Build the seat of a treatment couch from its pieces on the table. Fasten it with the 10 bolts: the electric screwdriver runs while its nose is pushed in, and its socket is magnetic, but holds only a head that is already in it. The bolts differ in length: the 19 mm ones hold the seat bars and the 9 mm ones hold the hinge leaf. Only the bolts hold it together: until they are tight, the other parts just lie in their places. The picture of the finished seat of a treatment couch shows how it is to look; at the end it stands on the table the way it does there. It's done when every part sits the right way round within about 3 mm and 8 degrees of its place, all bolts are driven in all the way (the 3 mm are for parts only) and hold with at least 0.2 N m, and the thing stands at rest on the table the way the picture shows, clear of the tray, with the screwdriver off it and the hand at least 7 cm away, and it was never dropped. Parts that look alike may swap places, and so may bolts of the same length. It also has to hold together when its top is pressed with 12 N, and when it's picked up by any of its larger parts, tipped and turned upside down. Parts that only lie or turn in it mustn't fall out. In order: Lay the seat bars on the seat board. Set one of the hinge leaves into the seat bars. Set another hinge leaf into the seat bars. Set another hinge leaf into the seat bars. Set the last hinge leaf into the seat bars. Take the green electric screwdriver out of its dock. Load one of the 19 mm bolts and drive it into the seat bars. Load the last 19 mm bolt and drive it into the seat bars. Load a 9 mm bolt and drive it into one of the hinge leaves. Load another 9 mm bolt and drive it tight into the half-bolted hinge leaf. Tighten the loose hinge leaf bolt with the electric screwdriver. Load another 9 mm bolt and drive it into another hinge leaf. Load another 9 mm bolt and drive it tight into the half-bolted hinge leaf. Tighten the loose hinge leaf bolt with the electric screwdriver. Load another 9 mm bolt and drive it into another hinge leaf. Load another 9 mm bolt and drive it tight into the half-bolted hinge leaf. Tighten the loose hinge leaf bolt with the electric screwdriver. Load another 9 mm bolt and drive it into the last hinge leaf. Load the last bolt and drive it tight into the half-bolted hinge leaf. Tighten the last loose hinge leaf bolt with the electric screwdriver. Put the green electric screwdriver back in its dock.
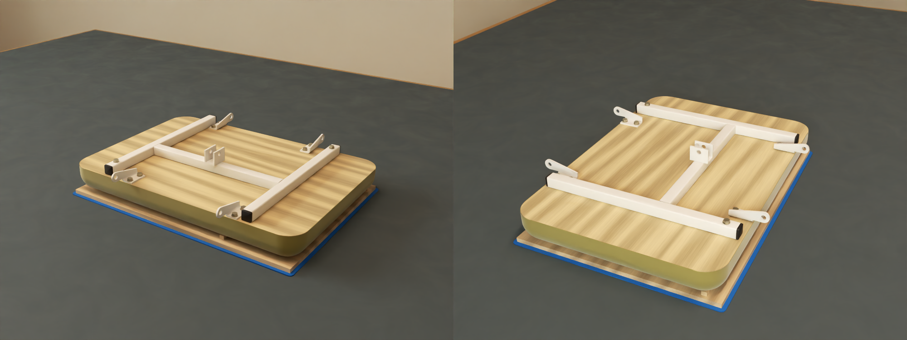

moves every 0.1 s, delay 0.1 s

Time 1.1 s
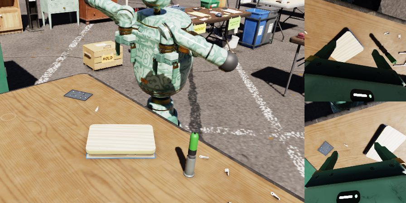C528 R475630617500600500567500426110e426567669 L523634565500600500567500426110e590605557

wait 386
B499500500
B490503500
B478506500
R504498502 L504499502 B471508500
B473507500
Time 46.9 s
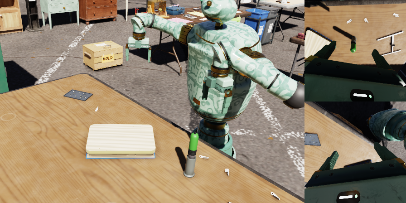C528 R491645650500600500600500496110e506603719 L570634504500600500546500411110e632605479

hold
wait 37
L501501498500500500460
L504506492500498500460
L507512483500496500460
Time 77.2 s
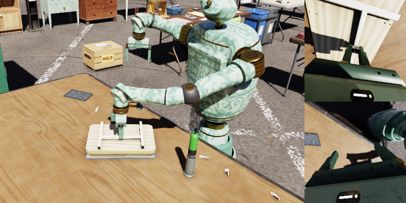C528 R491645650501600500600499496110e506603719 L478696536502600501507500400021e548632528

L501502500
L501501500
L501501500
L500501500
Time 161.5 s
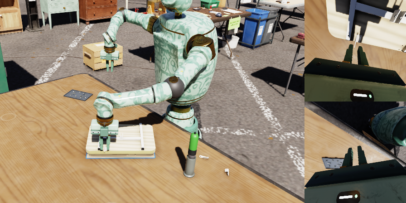C528 R446680693500600500600500494015e460605761 L463695511499600496600501504016e533629533

L545498511501518499500
L551499513501521499500e553494480
L554500514501522498508
L554500515501522498500
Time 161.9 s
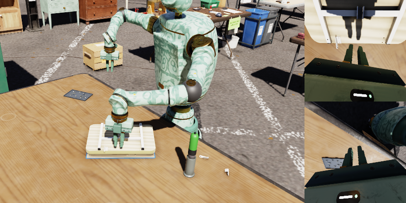C528 R446680693500600500600500494015e460605761 L480694516499600496598501481016e552628525

L554500515501522498500
L553500514501522498500
L554500514501522498500
L553500515502522499500
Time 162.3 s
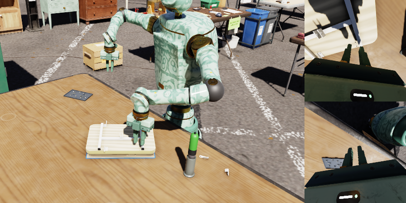C528 R446680693500600500600500494015e460606761 L502694522499600496587499451024e573624521

L553499514502522499500
L553499514501522499500
L553499514501522499500
L553500514501522499500
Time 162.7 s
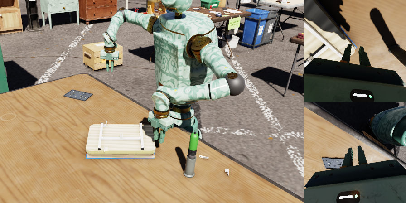C528 R446680693500600500600500494015e460606761 L523693528499600497568499426024e593616523

L553500512501522499500
L553500503501523499500
L552499492501524499500e534470521
L549499480501524499500
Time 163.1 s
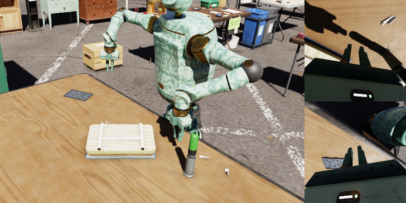C528 R446680693500600500600500494015e460606761 L545694532499600498540499409024e609603529

L544500470500523499500
L538507472500521499500
L533517481500520499500
L526521491500516500500
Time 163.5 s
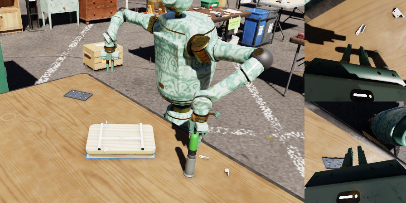C528 R446680693500600500600500494015e460605761 L564694522500600499508499400024e618594537

L518518497500512500500
L510511500500507500500
L504505501
hold
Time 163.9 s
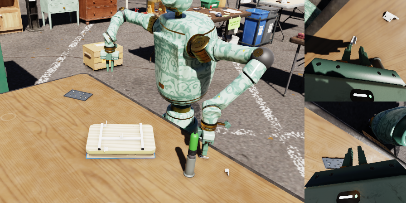C528 R446680693500600500600500494015e460605761 L572702520500600500490500400024e619594537

hold
hold
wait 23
L503503499
L509508497
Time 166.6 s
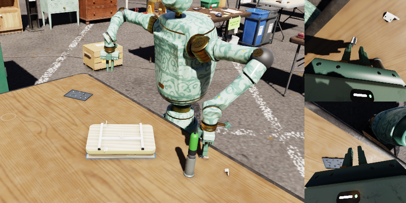C528 R446680693500600500600500494015e460605761 L572702520500600499490499401024e619594537

L511512497
L508513498500500499500
L504510497
L501506495
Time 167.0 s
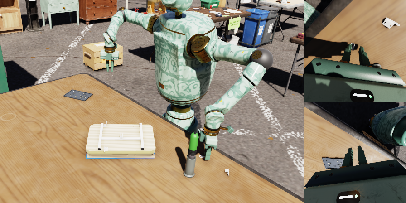C528 R446680693500600500600500494015e460605761 L576707518501600500490500401024e618595536

L500503493
L499501493
L499499492
L499498493e502503501
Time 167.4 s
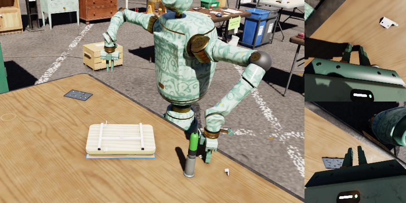C528 R446680693500600500600500494015e460605761 L576709516501600499490500400024e617596535

L499495495
L498488500
L495487507500500500490
L489492513
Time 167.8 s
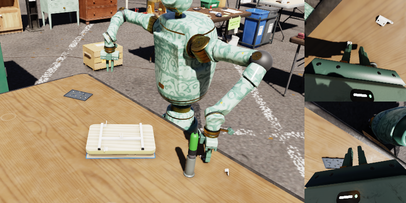C528 R446680693500600501600500494015e460605761 L575705514501600499490499400024e618596536

L486498516
L487499515
L492499511
hold
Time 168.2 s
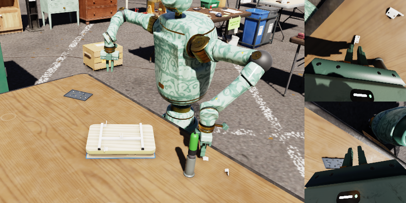C528 R446680693500600501600500494015e460605761 L570704520501600499490499401014e617596535

L499500501
hold
hold
hold
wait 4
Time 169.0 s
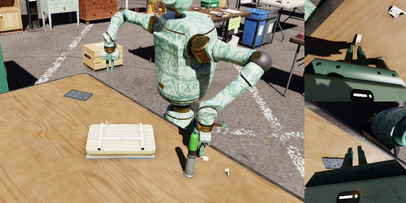C528 R446680693500600500600500494015e460605761 L569704521501600499490500401014e617596535

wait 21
L500501500
L500506500501499501500
L501511501
L501512501
L500510500
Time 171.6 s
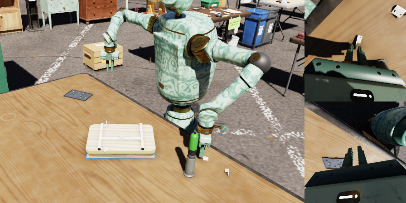C528 R446680693500600500600500494015e460605761 L569707521500600501491501400014e616597534

L500505500
hold
hold
L500500500500500500486
